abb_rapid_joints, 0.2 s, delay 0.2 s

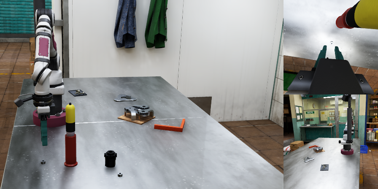R joints 94 40 94 -15 56 -115, -32 -434 849, 1 2 -100, 9 -100 -2, 27. Camera -17 -1705 1391, 25 93 -28, 97 -25 4
MoveAbsJ [94.3,39.6,93.7,-14.6,55.6,-114.6], vmax, fine, tool0;
g_MoveTo 27.4;

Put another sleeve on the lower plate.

MoveAbsJ [95.0,46.9,93.2,-12.3,46.6,-112.5], vmax, fine, tool0;
